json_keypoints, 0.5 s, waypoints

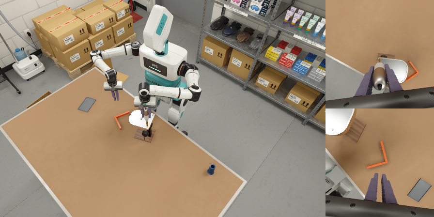R 410 -182 225, 0 -1 -100, 60 -80 0, 12. L 488 162 352, 0 0 -100, 49 -87 0, 33. Base. Camera 1201 757 1615, -51 -34 -79, -55 84 0
{"right": {"points": [410.5, -181.5, 345.1, 400.7, -169.7, 225.0, 419.6, -195.0, 225.1]}, "left": {"points": [487.6, 162.8, 472.3, 500.6, 139.5, 352.4, 474.6, 185.3, 352.3]}, "base": [0.0, 0.0, 0.000]}

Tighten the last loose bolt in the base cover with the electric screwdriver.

{"right": {"points": [410.3, -181.5, 344.8, 400.7, -169.9, 224.8, 419.2, -194.7, 224.9]}, "left": {"points": [486.4, 161.3, 467.2, 497.1, 142.6, 347.3, 476.1, 179.6, 347.1]}}
